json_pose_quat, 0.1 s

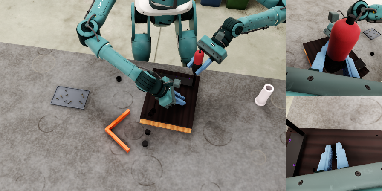R 552 -19 826, 2 71 -70, 100 -3 0, 11. L 492 24 956, 51 -73 -46, -82 -57 -1, 34. Base. Camera 1154 -239 1830, -54 6 -84, 10 100 0
{"right": {"position": [0.552, -0.019, 0.826], "rotation": [0.266, -0.662, -0.644, -0.278], "gripper": 0.011}, "left": {"position": [0.492, 0.024, 0.956], "rotation": [0.240, 0.755, -0.399, 0.462], "gripper": 0.034}, "base": [0.000, 0.000, 0.000]}

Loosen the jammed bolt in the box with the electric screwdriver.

{"right": {"position": [0.552, -0.021, 0.816], "rotation": [0.260, -0.664, -0.647, -0.270]}, "left": {"position": [0.491, 0.028, 0.957], "rotation": [0.239, 0.756, -0.398, 0.461], "gripper": 0.010}}
